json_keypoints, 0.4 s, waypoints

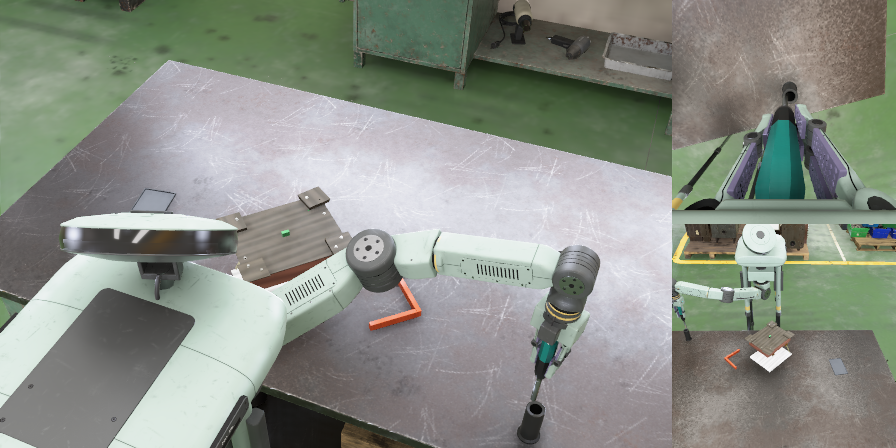R 493 -571 250, -1 3 -100, -31 -95 -3, 27. Base. Camera -470 -560 1448, 67 29 -69, 39 -92 -1
{"arm": {"points": [493.6, -574.8, 370.0, 499.9, -548.5, 250.8, 485.6, -592.9, 249.4]}, "base": [0.0, 0.0, 0.000]}

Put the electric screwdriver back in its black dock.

{"arm": {"points": [489.4, -584.8, 369.5, 492.0, -571.9, 249.8, 484.1, -590.3, 249.3]}}
